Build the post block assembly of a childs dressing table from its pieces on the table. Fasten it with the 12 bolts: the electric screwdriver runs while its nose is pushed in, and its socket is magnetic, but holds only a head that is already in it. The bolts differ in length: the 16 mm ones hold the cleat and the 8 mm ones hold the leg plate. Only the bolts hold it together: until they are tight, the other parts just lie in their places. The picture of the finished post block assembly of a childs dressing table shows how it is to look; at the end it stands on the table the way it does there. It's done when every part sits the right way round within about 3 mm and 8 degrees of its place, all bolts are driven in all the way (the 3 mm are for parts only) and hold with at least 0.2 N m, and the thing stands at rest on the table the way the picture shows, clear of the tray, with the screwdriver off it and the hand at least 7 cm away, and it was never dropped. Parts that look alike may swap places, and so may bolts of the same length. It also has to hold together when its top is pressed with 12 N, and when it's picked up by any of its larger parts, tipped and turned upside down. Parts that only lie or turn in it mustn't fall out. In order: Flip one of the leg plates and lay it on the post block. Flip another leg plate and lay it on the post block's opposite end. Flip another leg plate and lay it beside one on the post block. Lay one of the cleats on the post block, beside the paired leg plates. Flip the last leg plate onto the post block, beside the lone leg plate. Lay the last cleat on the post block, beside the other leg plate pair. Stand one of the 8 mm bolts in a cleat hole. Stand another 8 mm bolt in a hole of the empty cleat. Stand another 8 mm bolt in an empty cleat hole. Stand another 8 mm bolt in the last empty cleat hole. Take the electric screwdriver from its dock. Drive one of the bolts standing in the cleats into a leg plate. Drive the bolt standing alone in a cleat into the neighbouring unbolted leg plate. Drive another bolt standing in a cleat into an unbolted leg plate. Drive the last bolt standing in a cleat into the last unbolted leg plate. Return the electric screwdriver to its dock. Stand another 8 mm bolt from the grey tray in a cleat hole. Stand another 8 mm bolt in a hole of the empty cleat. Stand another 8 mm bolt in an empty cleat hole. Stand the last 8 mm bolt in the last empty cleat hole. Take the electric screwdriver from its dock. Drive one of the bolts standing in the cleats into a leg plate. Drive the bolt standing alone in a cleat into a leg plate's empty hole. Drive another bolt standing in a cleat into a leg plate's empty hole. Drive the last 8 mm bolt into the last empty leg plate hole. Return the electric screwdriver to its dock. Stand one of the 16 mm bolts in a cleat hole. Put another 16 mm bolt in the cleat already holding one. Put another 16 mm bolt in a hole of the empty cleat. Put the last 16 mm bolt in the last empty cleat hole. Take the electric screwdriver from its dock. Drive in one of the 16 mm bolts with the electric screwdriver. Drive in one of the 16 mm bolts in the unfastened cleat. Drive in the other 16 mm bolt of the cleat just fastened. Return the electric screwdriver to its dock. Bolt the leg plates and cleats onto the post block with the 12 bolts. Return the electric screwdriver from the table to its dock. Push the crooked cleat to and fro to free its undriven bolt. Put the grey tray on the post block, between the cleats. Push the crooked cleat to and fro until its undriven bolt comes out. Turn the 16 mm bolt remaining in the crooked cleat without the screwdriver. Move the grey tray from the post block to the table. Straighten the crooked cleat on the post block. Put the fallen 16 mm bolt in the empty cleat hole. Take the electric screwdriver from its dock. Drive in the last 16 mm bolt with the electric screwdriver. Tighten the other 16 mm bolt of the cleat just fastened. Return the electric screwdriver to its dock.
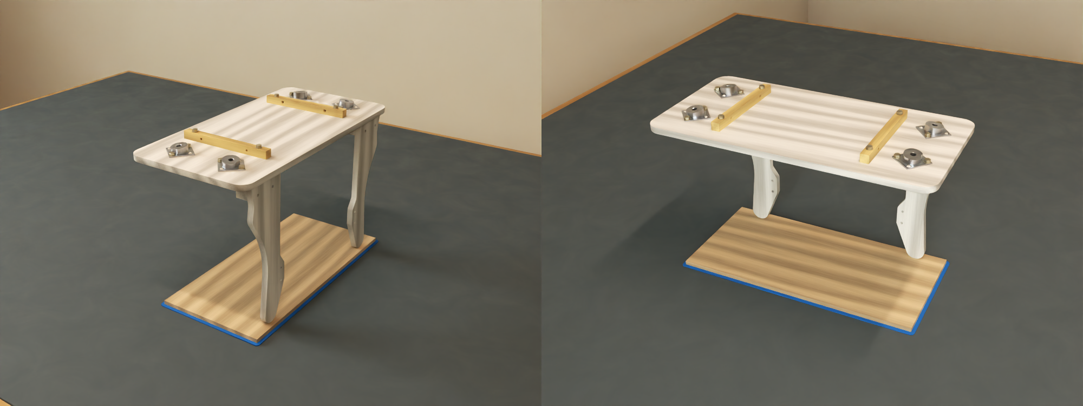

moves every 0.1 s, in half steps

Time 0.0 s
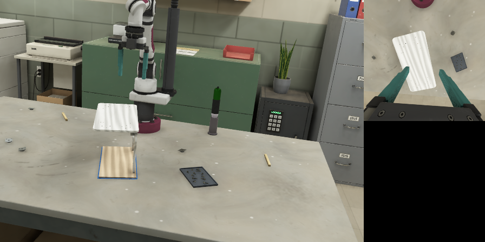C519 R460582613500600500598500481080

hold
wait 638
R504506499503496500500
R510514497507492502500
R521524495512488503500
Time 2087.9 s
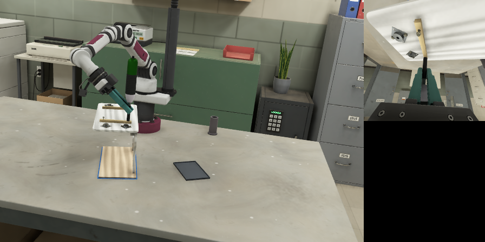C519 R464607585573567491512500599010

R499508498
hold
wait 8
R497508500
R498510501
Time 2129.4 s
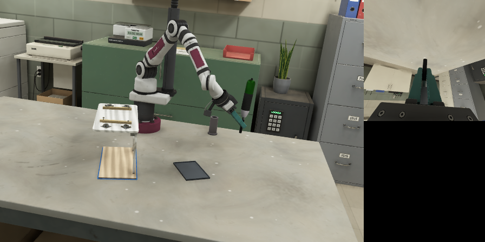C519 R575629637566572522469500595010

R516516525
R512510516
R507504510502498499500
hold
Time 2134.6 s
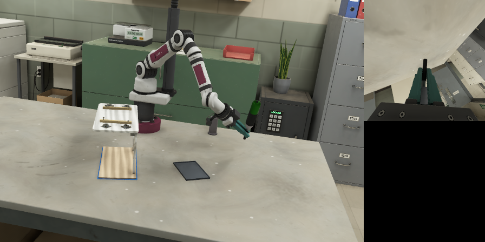C519 R582641644573562529508450586010

R507508502515516496500
R508508504515516496500
R507506502516514495500
R507506502516514495500
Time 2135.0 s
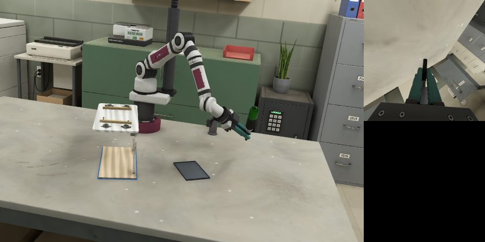C519 R584643645578556528516439577010

R507506502516516495500
R507508502516516495500
R506508501516516495500
R506506501515516496500
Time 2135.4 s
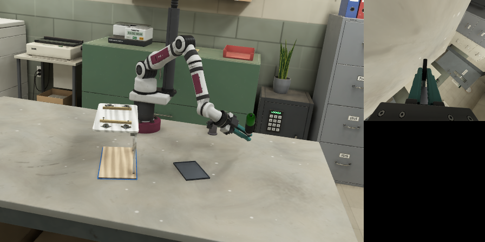C519 R585644645583550526523428566010

R506506501513516498500
R506506501513518498500
R503506500514518499500
R503506500514516499500
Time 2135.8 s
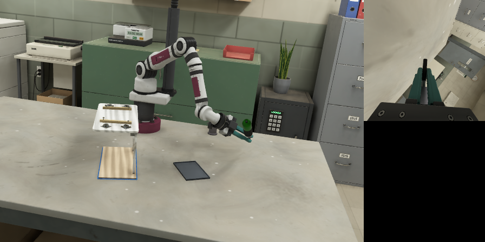C519 R586646646586546520529421554010

R506504501513516498500
R507504502515518496500
R506504501515516496500
R506506501515516496500
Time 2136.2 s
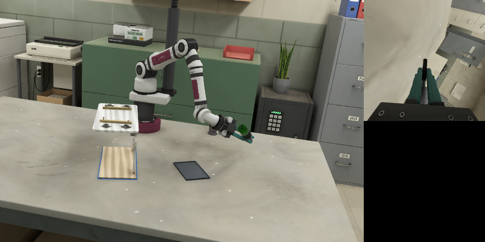C519 R588647646590542515533414539010

R506506501515516496500
R506504501515516496500
R504504502515516496500
R505506504515516496500
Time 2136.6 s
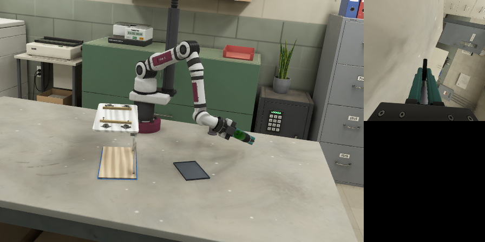C519 R589648646592538509535409524010

R506504501514516495500
R506504501514516495500
R506504501514516495500
R506504501514516495500
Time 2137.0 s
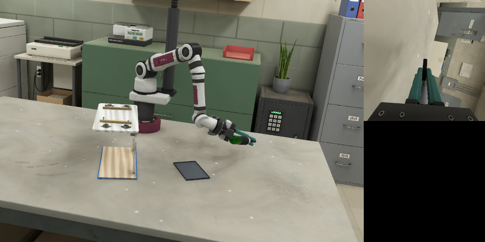C519 R590650647594533502533406509010

R504504499515516494500
R506504501515516494500
R506504501514516492500
R506502501514516492500
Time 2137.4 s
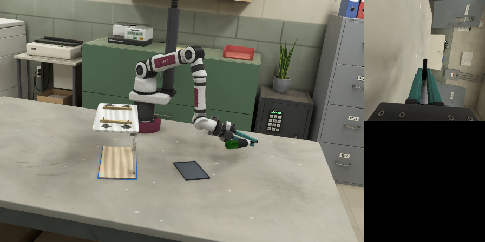C519 R591651647596528495528404493010

R506502501514516492500
R507502502514514492500
R506500501513512490500
R504496502514510489500
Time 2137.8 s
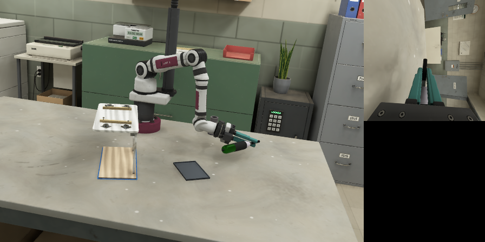C519 R593651647597522488520404479010

R504492502514508489500
R503488500516504488500
R500486500515502486500
R500486500516500485500
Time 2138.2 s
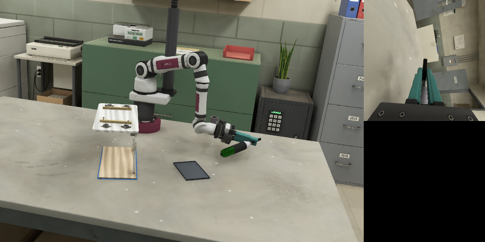C519 R593649647598516486511406468010

R500484500516500485500
R499484498515498486500
R497486500513498488500
R500490500510498490500
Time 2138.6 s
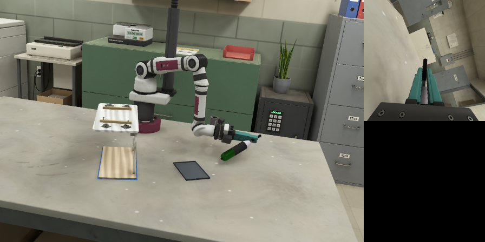C519 R593646647599506489500411455010

R500492500505500494500
hold
R500498500
hold
hold
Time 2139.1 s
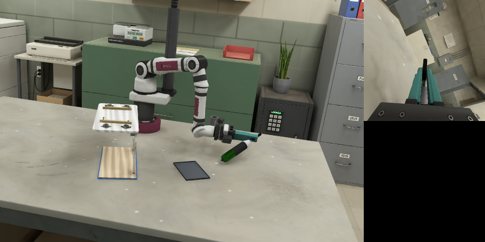C519 R593645647599503489497412452010

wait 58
R500498500500500500500
R500496500503500498500
R500496500506498498500
R500496500510496500500
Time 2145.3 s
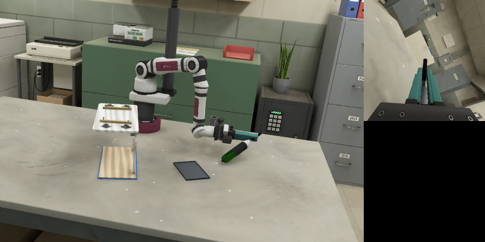C519 R593645647599502490496415448010

R500500500512496506500
R501504502513494510500
R502508503514494515500
R502510503515492516500
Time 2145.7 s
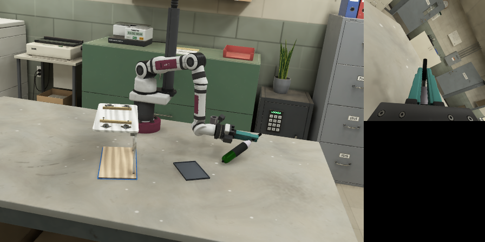C519 R594646648599510495505420440010

R501510502515492516500
R500510503515494516500
R500510503515494516500
R500510500516494515500
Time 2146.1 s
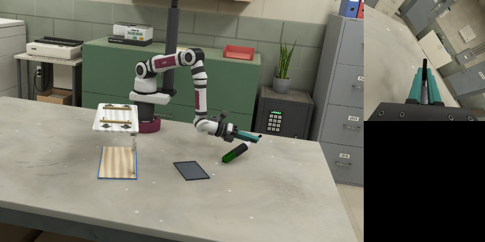C519 R594648649597523503519428433010

R500510500516496515500
R500510503516496515500
R498510504516496515500
R498510501516496515500
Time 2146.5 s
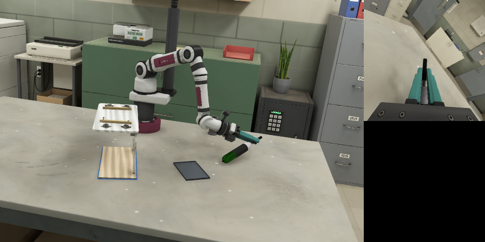C519 R594650649594534510530438428011

R498512501518496517500
R498512501518498517500
R497512502518498514500
R497510502518498514500
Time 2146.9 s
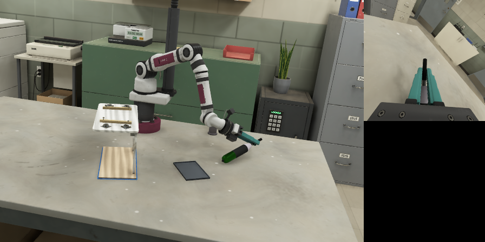C519 R595652650588544517540450423011

R497510502518498514500
R498512501519498516500
R498512501519498516500
R498510501518498514500
